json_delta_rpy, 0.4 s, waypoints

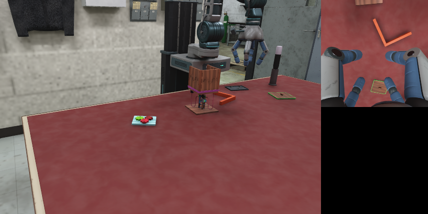R 489 -39 969, 2 1 -100, -56 83 0, 78, tips 0 -50 157, 46 0 157, 0 47 156, -46 0 156. Base. Camera 1301 -962 1169, -82 46 -36, 48 88 2

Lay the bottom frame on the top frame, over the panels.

{"arm": {"position": {"x": 12.4, "y": 147.8, "z": -49.4}, "rotation": {"roll": -0.2, "pitch": 0.4, "yaw": 17.3}, "grip": 0.59, "thumb": {"thumb_x": 0.0, "thumb_y": -6.9, "thumb_z": 0.1}, "index": {"index_x": 11.5, "index_y": 0.0, "index_z": 1.1}, "middle": {"middle_x": 0.0, "middle_y": 10.0, "middle_z": 0.3}, "ring": {"ring_x": -10.8, "ring_y": 0.0, "ring_z": 1.1}}}
